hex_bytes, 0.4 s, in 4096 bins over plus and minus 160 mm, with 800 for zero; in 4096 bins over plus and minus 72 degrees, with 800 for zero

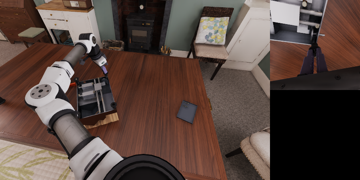R -194 511 623, 16 97 15, -67 0 74, 8. Base. Head 11 48. Camera 681, 0 74 67, 100 0 0

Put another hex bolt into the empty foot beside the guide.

85A7FA8047FF6A67FFFFF800800800800800
